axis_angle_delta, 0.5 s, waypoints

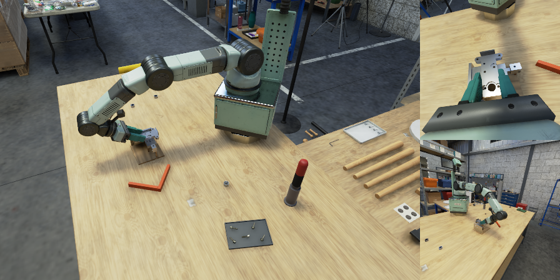R 290 -396 90, -60 55 -58, 68 73 0, 37. Camera 1030 166 841, -71 -24 -66, -32 95 1

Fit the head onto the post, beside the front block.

position: 0.0 -0.1 -0.5; rotation: 0.99 0.02 0.11 0.4; gripper: 2.7
